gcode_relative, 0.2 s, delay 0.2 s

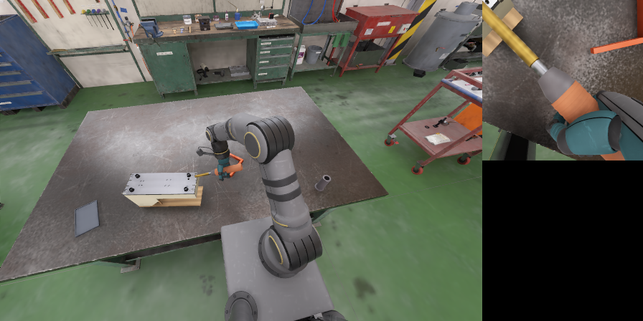R 352 146 938, -88 9 -47, 42 -31 -85, 0, tips 30 55 86, 17 30 60, 5 29 59. Base. Camera 12 145 1549, 58 -12 -81, -20 -98 0

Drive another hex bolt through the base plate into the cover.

G91 G1 X8.8 Y-3.0 Z-3.6
M100 (thumb) 0.7 0.8 -1.0
